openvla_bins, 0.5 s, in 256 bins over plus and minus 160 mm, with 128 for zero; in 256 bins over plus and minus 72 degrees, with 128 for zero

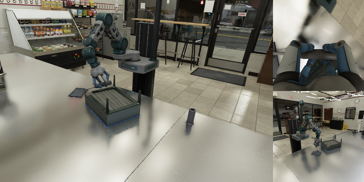R -252 -52 1360, 29 80 53, 67 23 -71, 42, tips 0 -31 156, 31 0 155, 0 30 155, -30 0 155. Base. Camera 1358, 5 -91 -41

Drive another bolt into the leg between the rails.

129 127 136 128 123 126 44 128 128 128 128 128 128 128 128 128 128 128 128 128 128 128
